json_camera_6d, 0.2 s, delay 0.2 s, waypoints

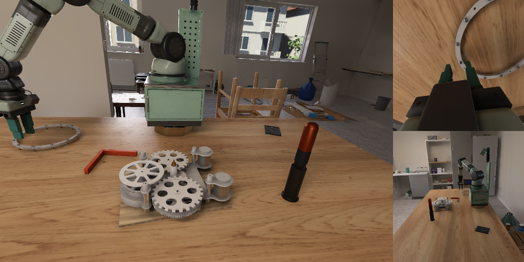R -606 6 701, -6 91 40, 9 -40 91, 34. Camera 1158, 6 -92 -40
{"arm": {"position": [-0.606, 0.006, 0.701], "rotation": [-0.995, -0.086, 0.059, 0.088, -0.395, 0.914], "gripper": 0.034}}

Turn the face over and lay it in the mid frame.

{"arm": {"position": [-0.622, 0.036, 0.720], "rotation": [-0.993, -0.091, 0.073, 0.103, -0.393, 0.914], "gripper": 0.034}}
